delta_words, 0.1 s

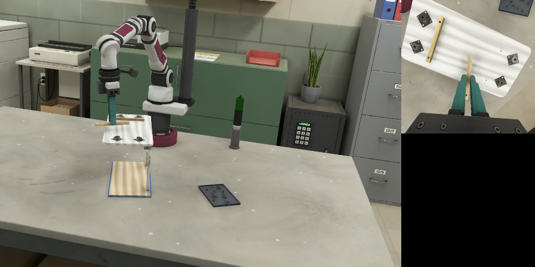R -251 447 1383, 7 100 4, 43 0 -90, 8. Camera 669, 3 32 95, 100 -9 0

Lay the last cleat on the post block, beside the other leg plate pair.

R right 18 up 10 near 17 cw 6 close 3
